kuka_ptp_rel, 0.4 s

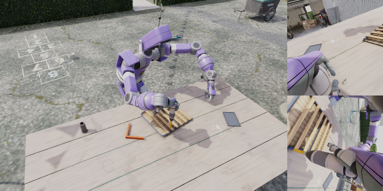R joints 98 36 -20 68 93 -104 -130, 630 -225 233, 65 42 -63, -67 71 -22, 0, tips 71 92 79, 21 34 81, 5 36 71, -12 43 47. L joints 129 54 -123 82 -48 30 159, 593 229 28, -15 -27 -95, -88 47 0, 4, tips 18 -33 106, 18 -61 108, 6 -44 75, -10 -40 66. Torso joints 324. Base. Camera 1062 -961 1063, -55 53 -64, 70 72 -1

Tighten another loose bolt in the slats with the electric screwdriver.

R: PTP_REL {A1 -2.89, A2 0.72, A3 0.60, A4 0.67, A5 -0.17, A6 1.24, A7 -1.38}
L: GRIP(4.3)
